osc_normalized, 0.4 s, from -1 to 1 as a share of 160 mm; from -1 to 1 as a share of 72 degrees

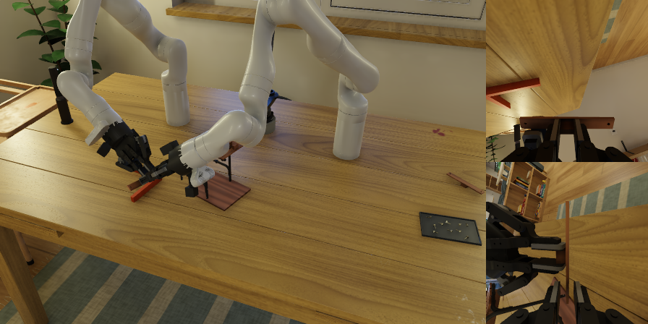R 550 -151 137, 19 76 -62, 18 -65 -74, 17. L 592 -111 149, 12 -81 -57, 96 -5 28, 17. Camera 1344 449 814, -77 -30 -57, -36 93 -1

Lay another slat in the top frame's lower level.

[-0.050, -0.166, 0.109, -0.032, -0.014, 0.019, 0.60, -0.098, 0.007, -0.022, 0.088, -0.137, -0.107, 1.00]
